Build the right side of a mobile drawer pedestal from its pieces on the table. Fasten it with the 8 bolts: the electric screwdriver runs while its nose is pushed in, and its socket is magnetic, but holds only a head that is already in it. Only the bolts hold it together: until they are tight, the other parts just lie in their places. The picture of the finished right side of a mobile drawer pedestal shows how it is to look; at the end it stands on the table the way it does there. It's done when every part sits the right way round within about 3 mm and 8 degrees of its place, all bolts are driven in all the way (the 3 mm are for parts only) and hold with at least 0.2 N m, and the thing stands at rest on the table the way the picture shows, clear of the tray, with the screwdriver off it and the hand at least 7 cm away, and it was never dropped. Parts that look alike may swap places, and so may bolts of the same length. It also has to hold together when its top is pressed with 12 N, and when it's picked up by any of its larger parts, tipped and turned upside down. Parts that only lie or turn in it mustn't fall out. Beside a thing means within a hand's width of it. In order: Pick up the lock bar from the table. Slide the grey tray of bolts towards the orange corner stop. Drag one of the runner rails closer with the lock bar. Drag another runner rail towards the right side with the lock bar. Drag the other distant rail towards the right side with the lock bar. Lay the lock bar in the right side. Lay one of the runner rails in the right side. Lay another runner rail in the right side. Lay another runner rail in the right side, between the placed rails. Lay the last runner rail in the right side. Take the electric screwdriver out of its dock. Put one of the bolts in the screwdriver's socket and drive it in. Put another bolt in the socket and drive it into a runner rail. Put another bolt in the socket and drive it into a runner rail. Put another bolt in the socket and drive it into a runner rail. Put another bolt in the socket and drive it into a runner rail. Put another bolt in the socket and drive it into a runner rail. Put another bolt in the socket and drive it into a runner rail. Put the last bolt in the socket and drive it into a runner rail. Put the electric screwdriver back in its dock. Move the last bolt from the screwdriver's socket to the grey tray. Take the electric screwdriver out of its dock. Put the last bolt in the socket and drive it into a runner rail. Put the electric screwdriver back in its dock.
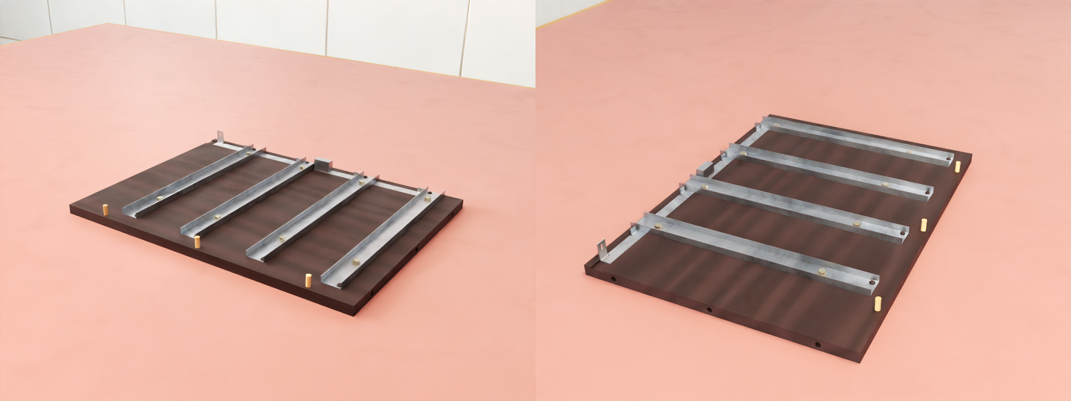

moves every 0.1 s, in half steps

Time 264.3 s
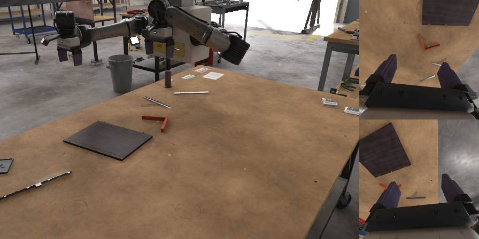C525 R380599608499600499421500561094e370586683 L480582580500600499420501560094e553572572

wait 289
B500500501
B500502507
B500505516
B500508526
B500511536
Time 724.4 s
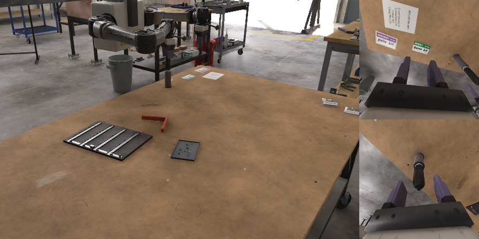C525 R484625742501600500543500410063e459586664 L537614790502600499452500412040e527584869

R500556500
R500548500
R500536500
R500518500500500500500
hold
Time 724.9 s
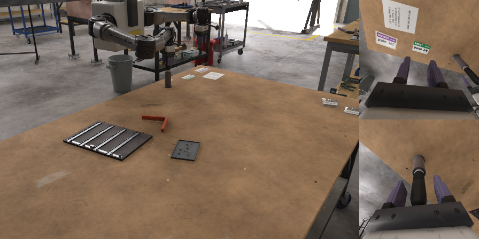C525 R484635742501600500542500409063e458593664 L537614790502600499452500412040e527584869

R500500500500500500460
R500500500500500500460
R500500500500500500460
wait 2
R500498500500500500460
R500498500500500500460
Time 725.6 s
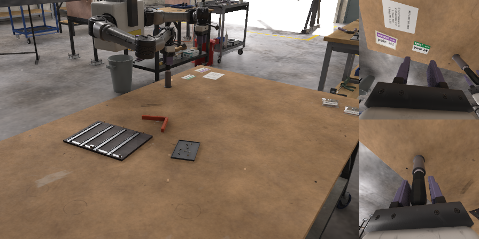C525 R484635742501600500542500409037e458593664 L537614790502600499452500412040e527584869

R500500500500500500463
hold
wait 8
R500500500
R500488500
R500472500
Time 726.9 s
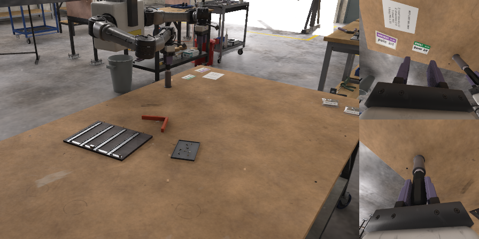C525 R483635742501600500542500409027e458593664 L537614790502600499452500412040e527584869

R501448498
R501428498
R500416500e506442501
R502416501 Le499494502
R502418501
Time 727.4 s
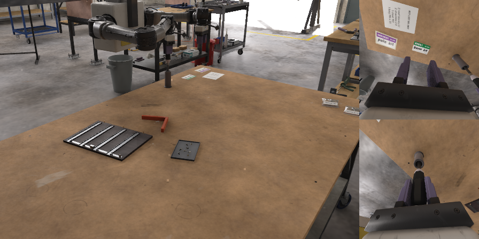C525 R483619741501600500542500409027e459581664 L537614790502600499452500412040e527584869

R504420502
R501438503e502454505
R499454502e496446503
R497474501
hold
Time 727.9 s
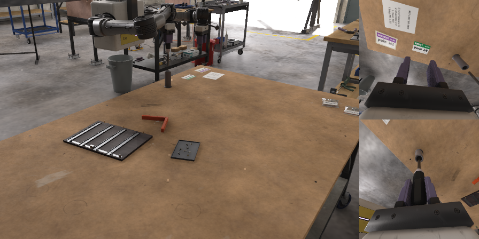C525 R483603742501600500542500409027e459568665 L537614790502600499452500412040e526584869

R500496500
hold
hold
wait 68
B501500499
B504499494
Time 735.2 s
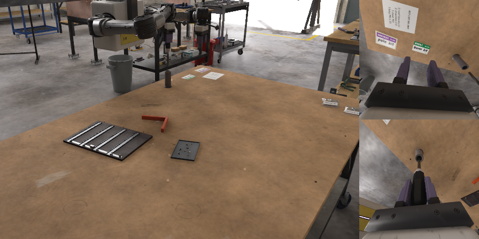C525 R483603742501600500542500409027e459568664 L537614790502600499452500412040e527583869

B509498486
B514498478
B520498471
B526498464
B531498456
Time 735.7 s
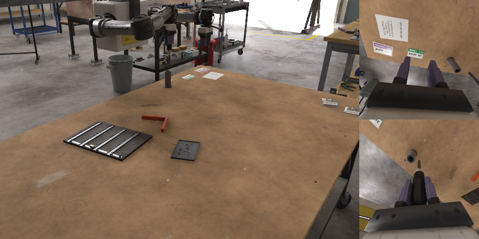C525 R486603731501600500534500406027e455568655 L544614774502600499445500417040e540583854

B536498449
B542499443
B548501437
B553504432
B558507427
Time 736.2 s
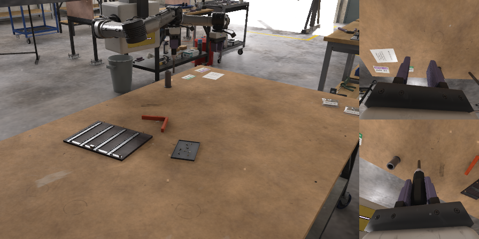C525 R494603702501600500514500401027e448568636 L559614733501600499428500430040e572583812

B562510423
B565514419
B567519417
B568524415
B569529413
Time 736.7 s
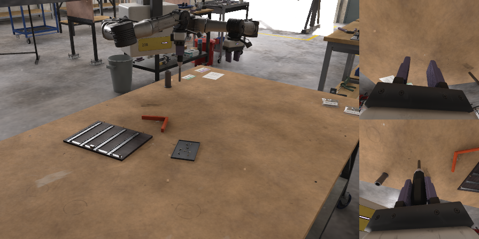C525 R502603666501600500485500401027e439568615 L573614676501600499411500454040e609583748

B568533411
B566538411
B562541414
B558544415
B554546416
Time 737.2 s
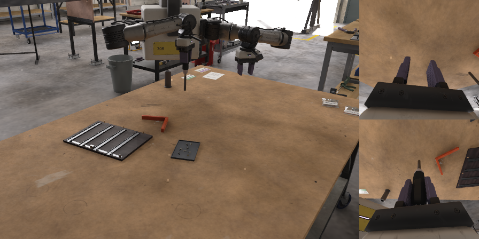C525 R508603632501600499455500411027e432568604 L579614620501600499401500484040e635583677

B548547418
B542547423
B537546426
B531544431
B526541436
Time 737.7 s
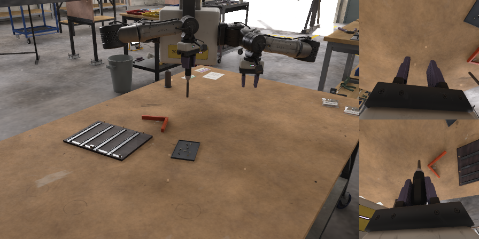C525 R510603611501600499432500427027e429568605 L575614579500600498401500512040e644583619

B522537442
B517533448
B513530455
B510525462
B508520469
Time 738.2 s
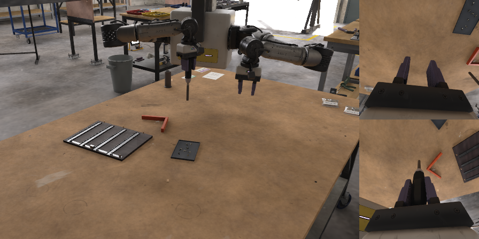C525 R510603602500600499420500440027e429568610 L568614560500600498404500529040e644583586

B505514477
B503509485
B502505492
hold
hold
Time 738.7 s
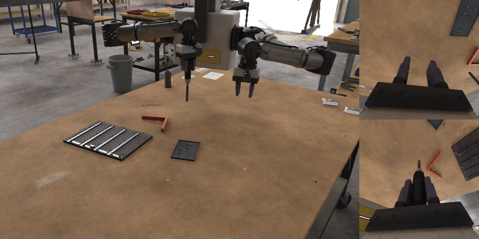C525 R510603600500600499417500444027e429568613 L565614555500600498406500534040e642583577

hold
hold
hold
hold
hold
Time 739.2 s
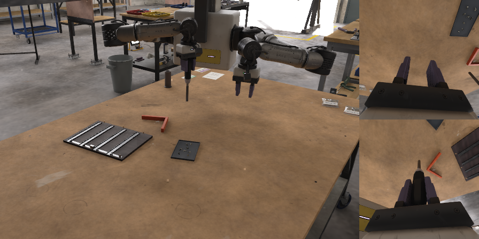C525 R510603600500600499417500444027e429568613 L565614555500600498406500534040e642583577

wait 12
R498498499 L498500499500500500470
R485500499 L491504500501506498500
R465500499 L481510502502512496500
R437500496500502500500 L467518504503524495500
R416498495 L453526506503532493500
